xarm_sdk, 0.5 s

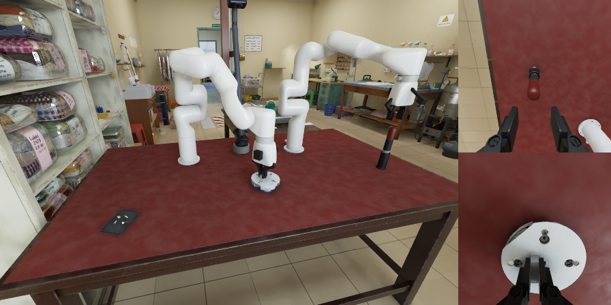R 398 -8 63, 0 0 -100, 82 58 0, 11. L 389 646 279, 0 0 -100, 0 -100 0, 48. Camera 1170 -324 527, -89 19 -41, 21 98 -2
right.set_servo_cartesian([397.5, -8.3, 63.3, 179.8, 0.2, 125.4])
right.set_gripper_position(105)
left.set_servo_cartesian([388.5, 645.5, 278.6, -179.9, 0.1, -0.1])
left.set_gripper_position(457)

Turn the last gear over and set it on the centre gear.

right.set_servo_cartesian([397.6, -8.6, 62.1, 179.8, 0.3, 125.5])
right.set_gripper_position(199)
left.set_servo_cartesian([388.5, 645.5, 277.1, -179.9, 0.1, -0.1])
